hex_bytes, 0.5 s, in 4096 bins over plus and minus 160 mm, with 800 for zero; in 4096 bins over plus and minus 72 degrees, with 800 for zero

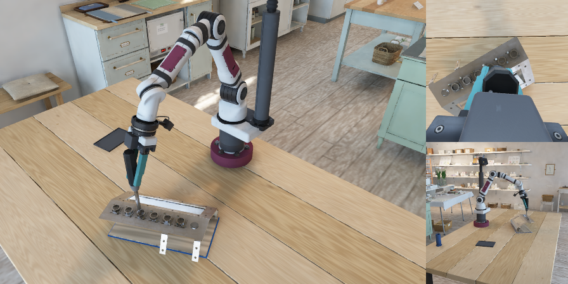R -216 616 679, -26 93 -24, -66 1 76, 28. Camera 850, 0 59 81, 100 0 0

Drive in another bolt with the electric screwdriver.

7F87FF834800800800FFF
